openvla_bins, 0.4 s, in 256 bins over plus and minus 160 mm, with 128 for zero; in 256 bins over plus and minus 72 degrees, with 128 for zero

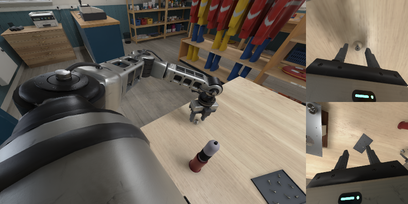R 426 189 134, 0 71 71, -86 -36 36, 52. L 232 88 577, -1 71 70, 99 -8 8, 52. Base. Head 55 45. Camera 502, 0 -71 -71

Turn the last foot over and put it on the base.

128 128 128 128 128 128 122 129 133 133 128 128 128 121 128 128 128 128 128
